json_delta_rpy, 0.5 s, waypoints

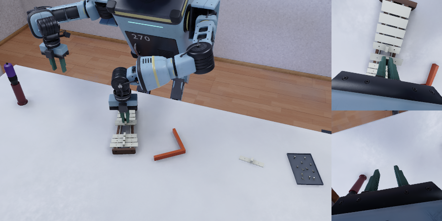R 421 -330 172, 0 0 -100, 0 100 0, 40. L 540 48 76, -1 0 -100, -36 93 0, 7. Base. Camera 1373 517 965, -70 -25 -67, -33 94 0

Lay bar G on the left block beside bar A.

{"right": {"position": {"x": -0.4, "y": 0.4, "z": 0.2}}, "left": {"position": {"x": 2.1, "y": -3.3, "z": -24.6}, "rotation": {"roll": 0.3, "pitch": -0.4, "yaw": 0.1}, "grip": 0.00}}
